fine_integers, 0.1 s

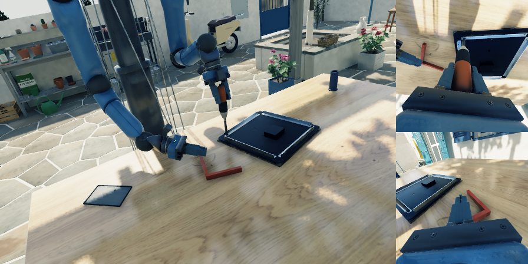R 493 33 836, 62 75 -23, 77 -64 1, 2. L 379 212 953, 30 2 -95, 1 100 2, 38. Base. Camera 1183 -272 1342, -80 35 -49, 47 87 -16
49329,3333,83649,-19164,-9144,-15291,202,37934,21238,95313,134,28397,277,3820,0,0,0

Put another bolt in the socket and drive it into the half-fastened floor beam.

49309,3316,83646,-19161,-9142,-15292,429,37946,21239,95386,142,28380,295,2943,0,12,1
